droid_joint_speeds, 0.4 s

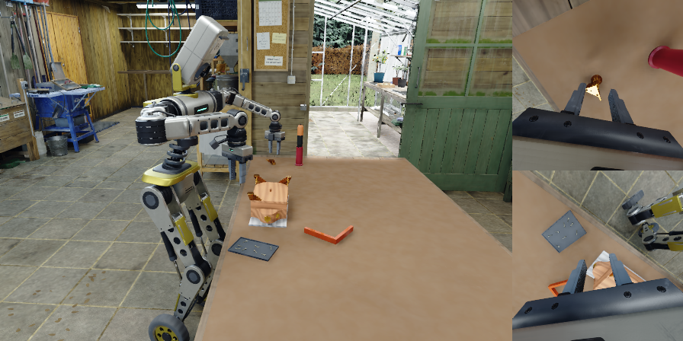R joints 97 60 -94 122 -86 90 -3, 370 -228 216, 0 0 -100, -90 43 0, 42. L joints 94 106 -116 89 90 -68 -122, 238 605 77, 0 -1 -100, 96 -27 0, 42. Torso joints 414. Base. Camera 850 -1301 646, -34 88 -32, 93 36 0

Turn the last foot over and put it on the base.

[0.00, 0.00, 0.00, 0.00, 0.00, 0.00, 0.00, 0.62, -0.09, -0.14, -0.26, -0.11, 0.07, 0.37, 0.01, 0.62, 0.000, 0.000, 0.000, 0.000]
